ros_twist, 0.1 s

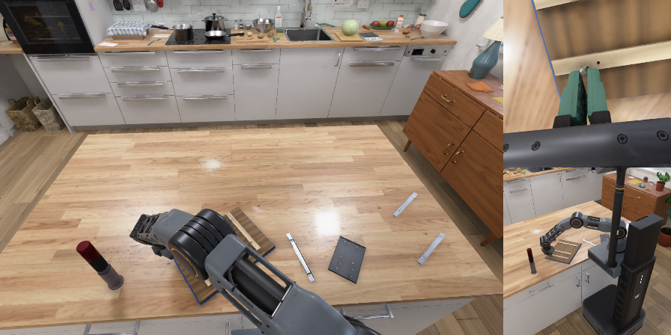R 476 383 39, 20 -28 -94, -83 -56 0, 6. Base. Camera 23 161 829, 73 -5 -68, -7 -100 0

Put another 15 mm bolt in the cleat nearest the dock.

twist: {linear: {x: -0.003, y: -0.004, z: -0.008}, angular: {x: 0.00, y: 0.00, z: 0.00}}
gripper: {position: 0.000}
cmd_vel: {linear: {x: 0.000, y: 0.000}, angular: {z: 0.00}}
